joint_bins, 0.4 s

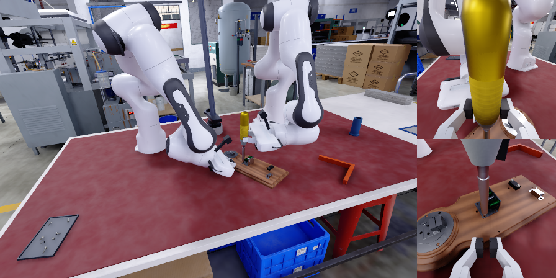R joints -10 35 36 141 107 41 4, 399 -48 35, 0 88 -47, 100 0 0, 8. L joints 32 28 -11 138 98 93 16, 398 12 145, -26 -96 1, -96 26 0, 34. Camera 1099 -320 519, -87 22 -44, 28 96 -6

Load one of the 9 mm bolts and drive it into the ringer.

128 128 128 128 128 128 128 28 128 130 128 127 128 128 127 0
